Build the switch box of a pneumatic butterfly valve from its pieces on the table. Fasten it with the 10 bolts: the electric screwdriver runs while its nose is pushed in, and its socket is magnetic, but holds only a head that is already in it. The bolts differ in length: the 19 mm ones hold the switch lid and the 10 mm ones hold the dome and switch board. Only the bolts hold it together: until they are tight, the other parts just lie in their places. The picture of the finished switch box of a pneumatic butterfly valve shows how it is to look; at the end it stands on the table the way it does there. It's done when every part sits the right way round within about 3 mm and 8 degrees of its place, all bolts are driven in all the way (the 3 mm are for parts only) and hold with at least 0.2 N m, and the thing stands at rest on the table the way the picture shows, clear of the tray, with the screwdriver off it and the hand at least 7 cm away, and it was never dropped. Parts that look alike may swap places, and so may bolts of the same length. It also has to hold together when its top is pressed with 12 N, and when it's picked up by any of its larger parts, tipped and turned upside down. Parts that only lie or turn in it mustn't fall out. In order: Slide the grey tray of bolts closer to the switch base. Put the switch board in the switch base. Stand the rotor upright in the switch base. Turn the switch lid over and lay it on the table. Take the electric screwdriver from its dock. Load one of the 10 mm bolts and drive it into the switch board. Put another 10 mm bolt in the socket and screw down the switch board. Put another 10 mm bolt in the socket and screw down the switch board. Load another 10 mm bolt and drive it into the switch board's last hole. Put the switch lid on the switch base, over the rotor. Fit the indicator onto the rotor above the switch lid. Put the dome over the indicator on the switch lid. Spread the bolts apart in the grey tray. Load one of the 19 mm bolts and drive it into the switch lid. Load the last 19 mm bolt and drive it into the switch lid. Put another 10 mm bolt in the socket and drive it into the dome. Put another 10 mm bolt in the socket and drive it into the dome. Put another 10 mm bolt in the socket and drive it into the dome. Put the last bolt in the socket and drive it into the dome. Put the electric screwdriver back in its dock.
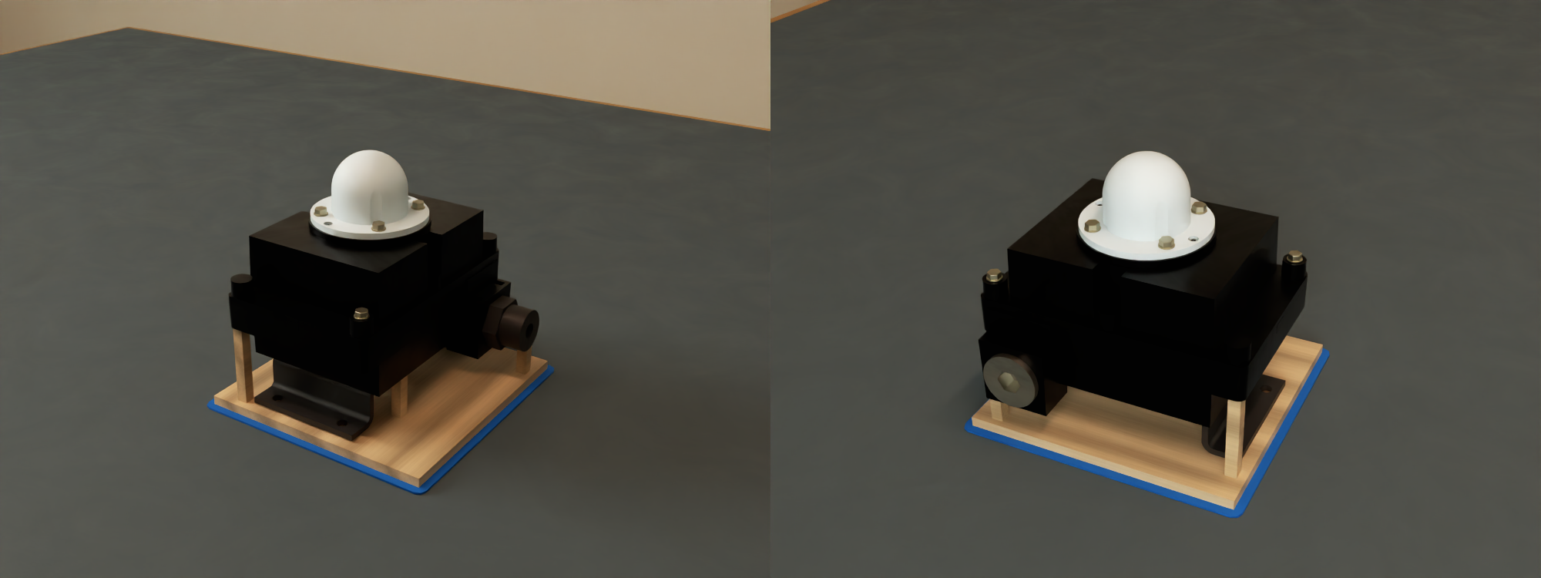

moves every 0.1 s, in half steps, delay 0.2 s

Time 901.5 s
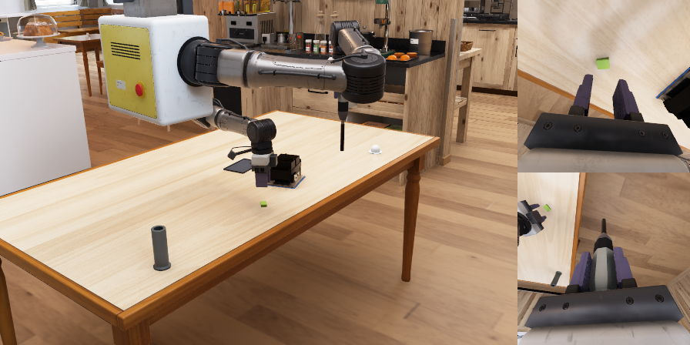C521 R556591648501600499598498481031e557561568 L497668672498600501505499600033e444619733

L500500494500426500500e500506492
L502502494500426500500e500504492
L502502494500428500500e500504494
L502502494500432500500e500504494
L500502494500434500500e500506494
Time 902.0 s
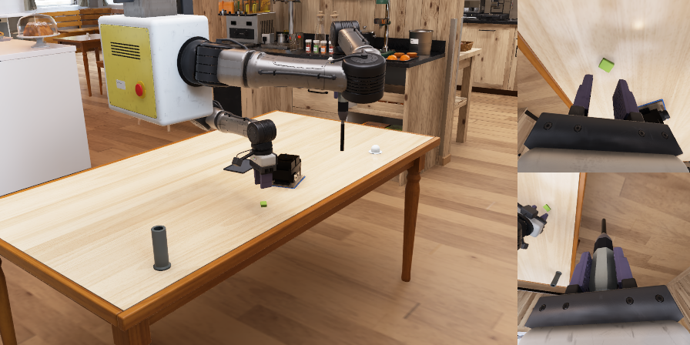C521 R556591648501600499598498481031e557562568 L495668670498600499449500586033e444620731

L500500494500436500500e500504494
L500500496500438500500e498504494
L502500496500442500500e500504494
L500502496500446500500e500504494
L500500496500450500500e500504496
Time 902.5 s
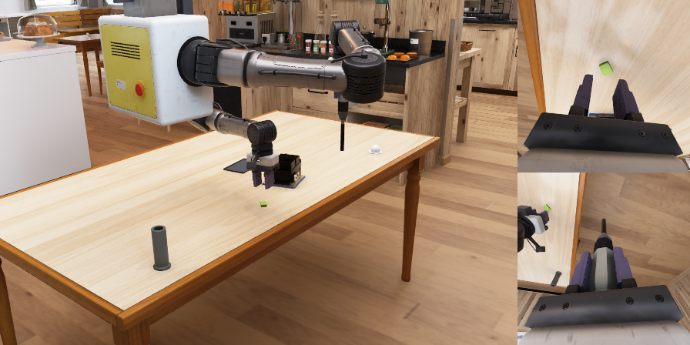C521 R556591648501600499598498481031e557561568 L494668668499600498411500545033e444621730

L502500496500454500500e500502496
L502500496500460500500e500502496
L502500496500464500500e500502496
L500500498500470500500
L500500498500476500500e500502498
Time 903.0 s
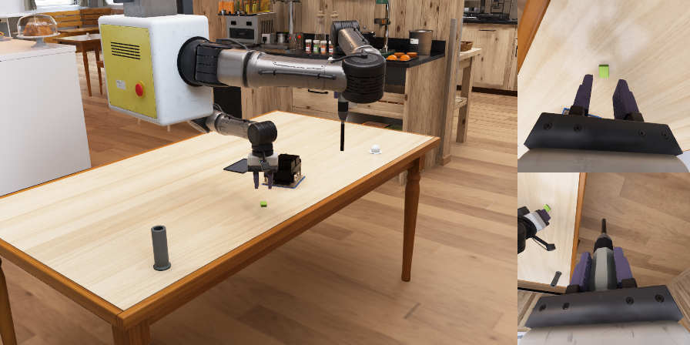C521 R556591648501600499598498481031e557561568 L494669666500600498400500502033e444622728

L500500500500482500500
L500500500500488500500
L500500500500494500500
L500500498500498500500
hold
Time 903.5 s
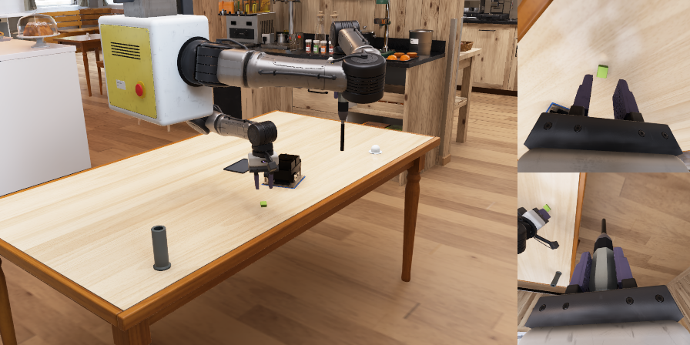C521 R556591648501600499598498481031e557562568 L494669666500600498401500488033e443623728

hold
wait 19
L500502502
L500508502
L500518502
L500532500e496504498
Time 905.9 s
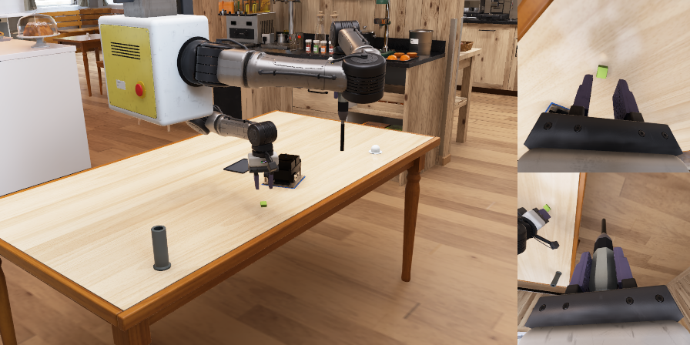C521 R556591648501600499598498481031e557562568 L494669666500600498401500487033e443623728

L500544500
L502548502
L500548500500502500500
L500544500
L500538500
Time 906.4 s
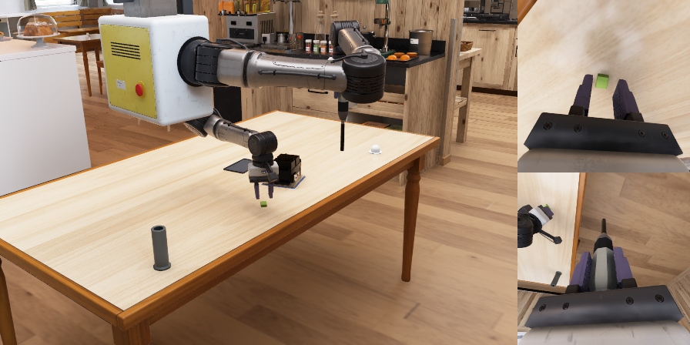C521 R556591648501600499598498481031e557562568 L494678666500600498401500487033e442625726

L500528500
L500518500
L500510500
L500506500
hold
